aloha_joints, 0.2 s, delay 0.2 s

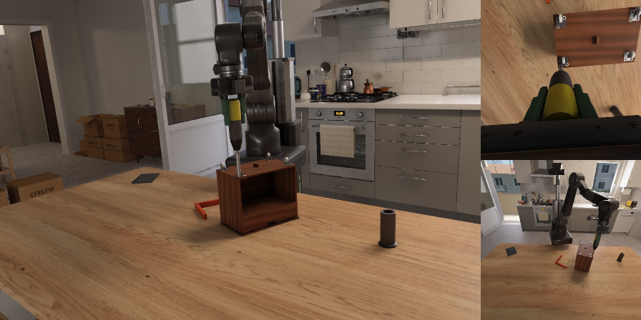R joints -23 31 72 0 77 -36, 562 145 351, 0 0 -100, -86 51 0, 37. Torso joints 495. Base. Camera 1569 683 503, -86 -45 -23, -45 89 -7
[-0.403, 0.547, 1.263, -0.001, 1.344, -0.628, 0.34, 0.495, 0.000, 0.000, 0.000]

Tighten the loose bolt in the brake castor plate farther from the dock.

[-0.402, 0.549, 1.271, 0.001, 1.333, -0.630, 0.25, 0.495, 0.000, 0.000, 0.000]
